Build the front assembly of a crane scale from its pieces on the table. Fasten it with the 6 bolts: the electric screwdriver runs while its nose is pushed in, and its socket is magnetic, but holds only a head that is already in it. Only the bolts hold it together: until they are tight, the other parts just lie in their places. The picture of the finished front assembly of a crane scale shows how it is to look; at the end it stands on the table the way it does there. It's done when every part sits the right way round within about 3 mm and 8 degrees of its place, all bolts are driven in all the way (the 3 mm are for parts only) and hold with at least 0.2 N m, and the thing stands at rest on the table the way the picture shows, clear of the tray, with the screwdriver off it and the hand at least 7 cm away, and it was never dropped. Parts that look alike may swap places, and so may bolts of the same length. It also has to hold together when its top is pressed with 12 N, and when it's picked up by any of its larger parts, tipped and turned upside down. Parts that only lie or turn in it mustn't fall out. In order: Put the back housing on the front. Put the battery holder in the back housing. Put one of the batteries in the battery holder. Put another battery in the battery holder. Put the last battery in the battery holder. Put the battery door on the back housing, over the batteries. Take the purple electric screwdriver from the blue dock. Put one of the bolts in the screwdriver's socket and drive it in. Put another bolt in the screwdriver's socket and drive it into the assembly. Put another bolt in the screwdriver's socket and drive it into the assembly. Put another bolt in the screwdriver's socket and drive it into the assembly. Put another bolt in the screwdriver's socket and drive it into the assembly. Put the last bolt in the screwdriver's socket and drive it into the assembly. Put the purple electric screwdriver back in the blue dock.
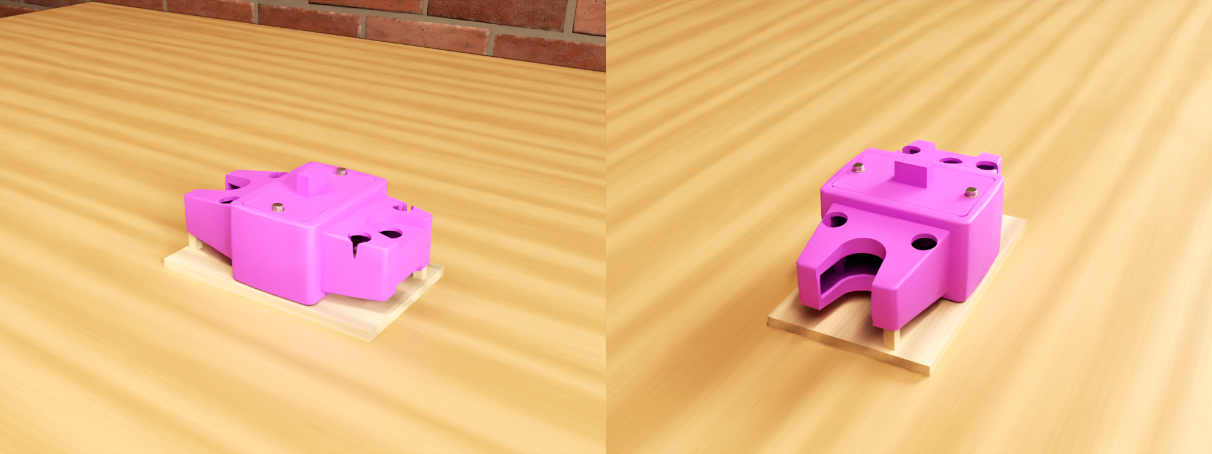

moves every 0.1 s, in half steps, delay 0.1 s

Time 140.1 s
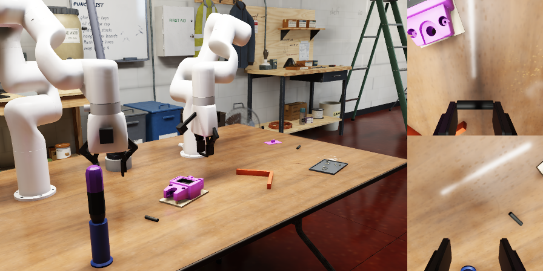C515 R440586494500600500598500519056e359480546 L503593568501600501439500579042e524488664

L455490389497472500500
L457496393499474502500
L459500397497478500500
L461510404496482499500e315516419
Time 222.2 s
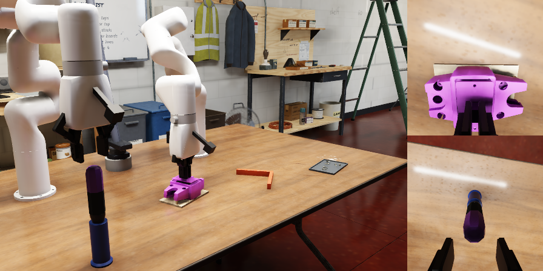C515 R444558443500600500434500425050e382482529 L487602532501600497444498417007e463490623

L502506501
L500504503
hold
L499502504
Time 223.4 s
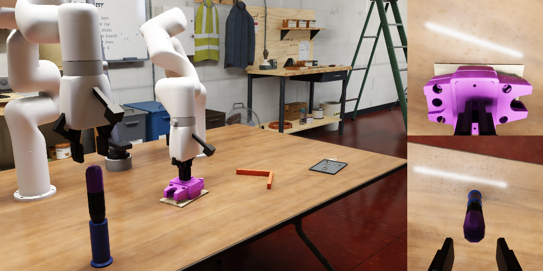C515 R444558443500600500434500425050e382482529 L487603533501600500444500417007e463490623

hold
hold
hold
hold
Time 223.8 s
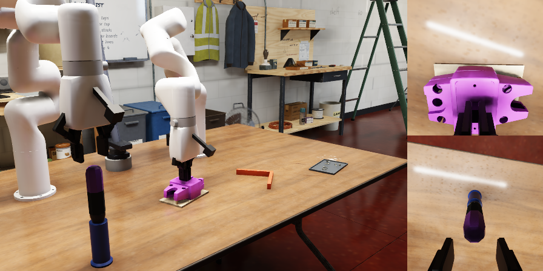C515 R444558443500600500434500425050e382482529 L487603533500600500444500417007e463491622

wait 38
L498500499500502500500
L498498499
L498498499500504500500
hold
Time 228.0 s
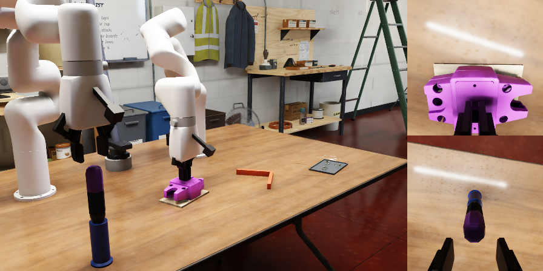C515 R444558443500600500434500425050e382482529 L487603533501600500443500418007e463491622

hold
hold
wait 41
L498500499500502500500
hold
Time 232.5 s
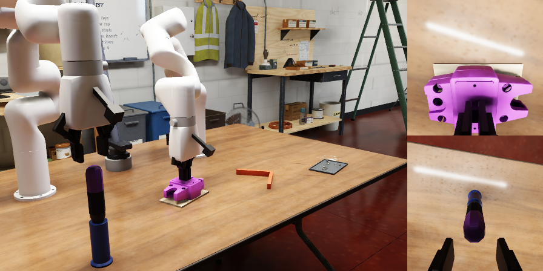C515 R444558443500600500434500425050e382482529 L487603533501600500442500418007e463491622

hold
hold
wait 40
L502500501
L503502503497500500500
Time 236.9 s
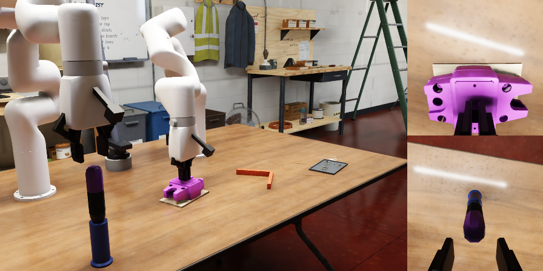C515 R444558443500600500434500425050e382482529 L487603533501600500442500419007e463491622

hold
hold
hold
hold
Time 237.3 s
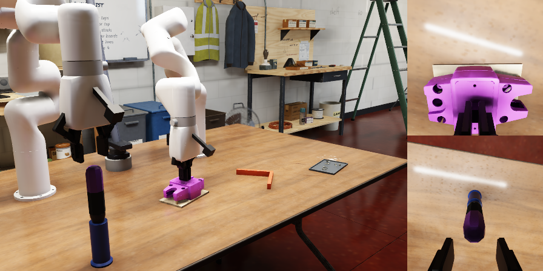C515 R444558443500600500434500425050e382482529 L487603533500600499442499419007e463490623

hold
hold
hold
hold
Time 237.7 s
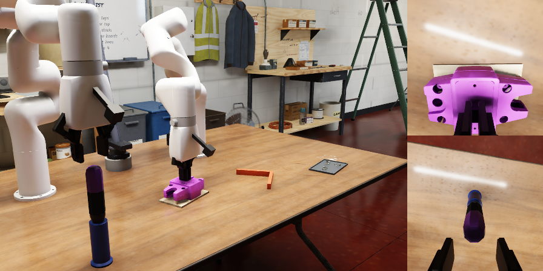C515 R444558443500600500434500425050e382482529 L487603533500600499442499419007e463490623

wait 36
L501500498
L501500498503498500500
hold
hold
hold
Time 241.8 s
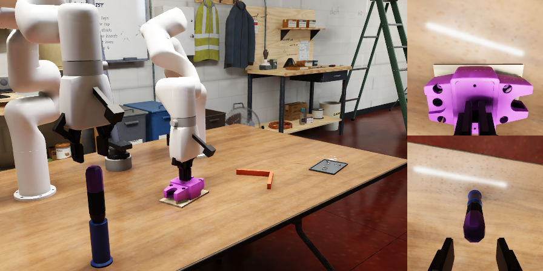C515 R444558443500600500434500425050e382482529 L487603533500600500442500418007e463491622

L500498500
hold
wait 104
L500500500500500500514
L500500500500500500511
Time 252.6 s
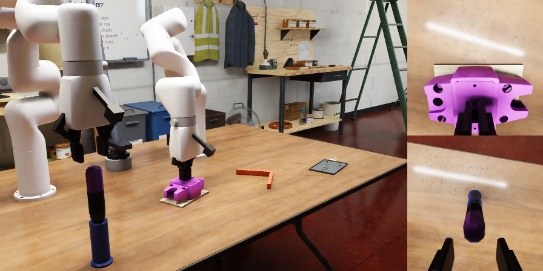C515 R444558443500600500434500425050e382482529 L487603533500600500442500418007e463491622

hold
hold
L500498500
L505480504500498500500
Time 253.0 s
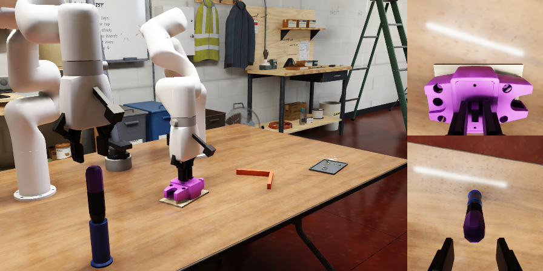C515 R444558443500600500434500425050e382482529 L487603533500600500442500418018e463491622

L514460512500496500500e512484526
L542456531500490500500
L568466555500484500491
L589480568500478500500e535474545
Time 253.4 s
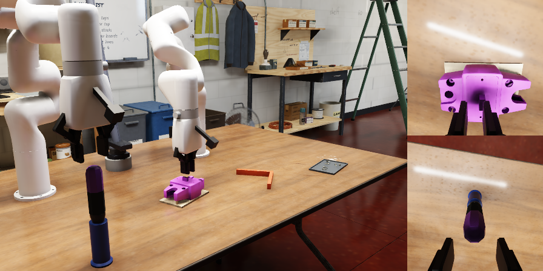C515 R444558443500600500434500425050e382482529 L491597536501600500445500417018e466488627

L591490572502476501500
L591498572503472500500
L592502571503468500500
L592506571501462498500
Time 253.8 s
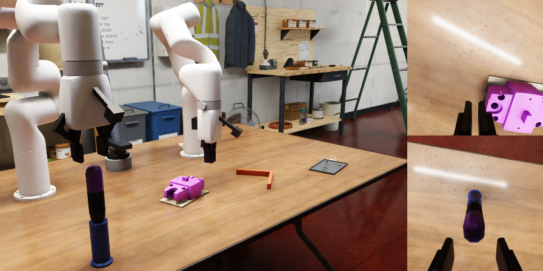C515 R444558443500600500434500425050e382482529 L509594549500600499460499408008e470484635

L595506570500456500500e491504498
L595506565500452500500
L599506563500446500500
L598508557501438498500e525498474
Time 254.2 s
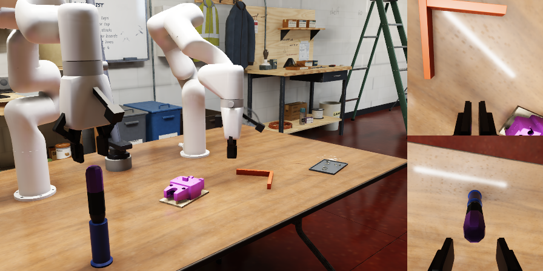C515 R444558443500600500434500425050e382482529 L528595563500600500489500401008e468485635

L599508553503432500500
L603508546500426500500
L604508541501422498500
L607508538501416498500e570496470
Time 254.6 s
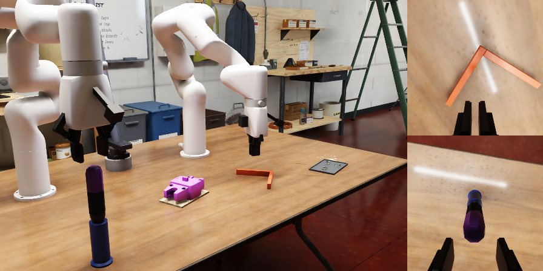C515 R444558443500600500434500425050e381482529 L549597574500600500535500407008e475484629

L608506534501412498500
L606504532498408499500
L601504526498408499500
L601506523500408497500
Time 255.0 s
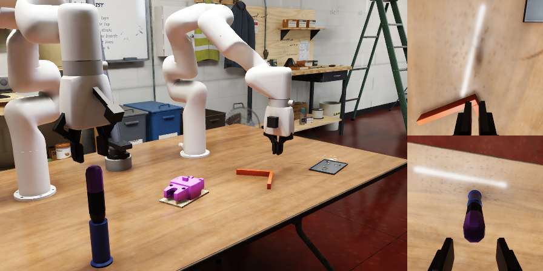C515 R444558443500600500434500425050e381482529 L571598582499600501583501445008e489484622

L597508519501410498500
L598510520500408500500
L597512519498408499500
L597516519498408499500
